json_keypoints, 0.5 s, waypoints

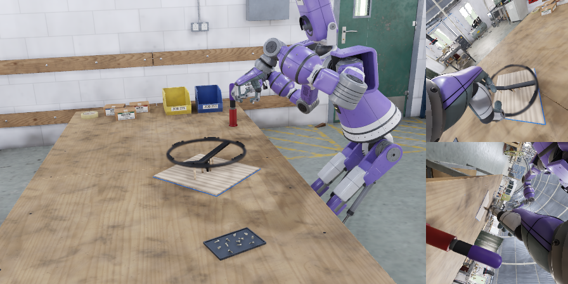R 361 -419 195, 95 17 -27, -16 99 4, 0, tips 64 95 80, 23 80 105, 5 84 111, -13 78 106. L 493 233 282, 0 0 -100, -96 28 0, 13, tips 17 -27 106, 18 -67 108, 6 -44 74, -10 -40 66. Base. Camera 821 1697 646, -13 -94 -32, -99 15 -4
{"right": {"points": [246.8, -439.2, 227.7, 362.2, -428.8, 194.9, 358.9, -409.1, 195.8], "thumb": [64.2, 95.5, 80.1], "index": [23.0, 80.1, 105.0], "middle": [5.0, 84.3, 111.4], "ring": [-12.9, 78.2, 105.8]}, "left": {"points": [493.0, 233.0, 401.8, 477.5, 237.8, 281.8, 509.0, 228.7, 281.8], "thumb": [17.5, -27.4, 106.3], "index": [17.8, -66.8, 108.0], "middle": [6.2, -43.5, 74.4], "ring": [-10.4, -40.3, 66.1]}, "base": [0.0, 0.0, 0.000]}

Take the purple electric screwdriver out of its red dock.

{"right": {"points": [307.2, -436.3, 212.5, 422.5, -425.9, 179.5, 419.3, -406.2, 180.4], "thumb": [64.0, 95.7, 79.8], "index": [22.5, 80.2, 105.2], "middle": [5.0, 84.4, 111.4], "ring": [-12.8, 78.3, 105.9]}, "left": {"points": [493.5, 233.2, 401.3, 477.6, 238.1, 281.3, 509.3, 228.7, 281.3], "index": [17.8, -66.9, 108.0], "middle": [6.2, -43.6, 73.8], "ring": [-10.4, -40.3, 66.2]}, "base": [0.0, -0.4, 0.000]}
